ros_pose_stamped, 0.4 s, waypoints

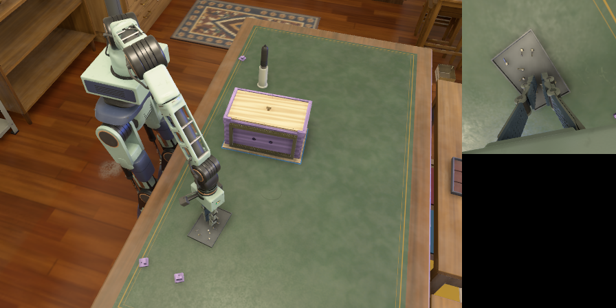R 442 -345 783, 0 -1 -100, -88 47 0, 13. Base. Camera 738 -1001 2000, -20 60 -77, 95 31 -1
pose: {position: {x: 0.4416, y: -0.3453, z: 0.7833}, orientation: {x: 0.514, y: -0.858, z: 0.003, w: 0.000}}
gripper: {position: 0.0132}
base: {forward: 0.0000, left: 0.0000, turn_left: 0.000}

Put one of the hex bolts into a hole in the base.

pose: {position: {x: 0.4415, y: -0.3439, z: 0.7824}, orientation: {x: 0.518, y: -0.856, z: 0.004, w: 0.001}}
gripper: {position: 0.0061}
base: {forward: -0.0001, left: 0.0002, turn_left: 0.000}
